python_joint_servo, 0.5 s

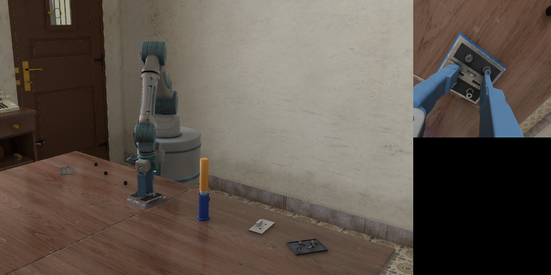R joints -32 42 106 2 36 -75, 463 280 794, -7 -2 -100, -96 -27 7, 47. Torso joints 142. Base. Camera 1737 1486 1505, -78 -56 -27, -59 81 1
arm.servo_j([-0.565, 0.737, 1.855, 0.029, 0.625, -1.308])
arm.gripper.move(0.047)
torso.move(0.142)
base.move(0.000, 0.000, 0.000)

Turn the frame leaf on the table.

arm.servo_j([-0.569, 0.723, 1.851, 0.037, 0.641, -1.250])
arm.gripper.move(0.046)
